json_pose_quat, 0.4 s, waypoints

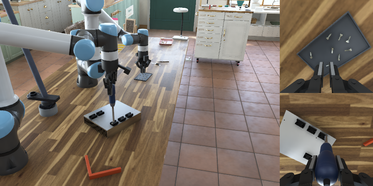R 433 -110 255, 0 -2 -100, 0 -100 2, 34. L 429 610 67, 2 -5 -100, 74 67 -2, 11. Camera 802 -1122 781, -20 87 -46, 97 22 0
{"right": {"position": [0.433, -0.110, 0.255], "rotation": [0.009, 1.000, 0.000, 0.000], "gripper": 0.034}, "left": {"position": [0.429, 0.610, 0.067], "rotation": [0.017, 0.406, 0.914, -0.020], "gripper": 0.011}}

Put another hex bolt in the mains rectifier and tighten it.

{"right": {"position": [0.433, -0.110, 0.256], "rotation": [0.010, 1.000, 0.001, -0.001], "gripper": 0.024}, "left": {"position": [0.431, 0.623, 0.058], "rotation": [0.024, 0.416, 0.909, -0.007]}}
